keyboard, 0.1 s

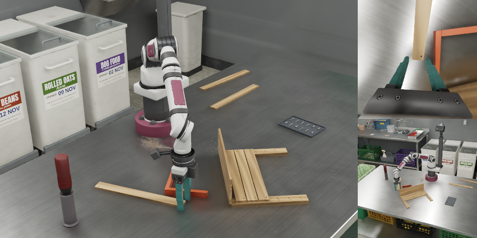R -11 937 1299, 0 100 0, 38 0 92, 46. Camera 952, -1 45 89, 100 3 0

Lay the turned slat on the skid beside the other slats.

> a10 r7 w3
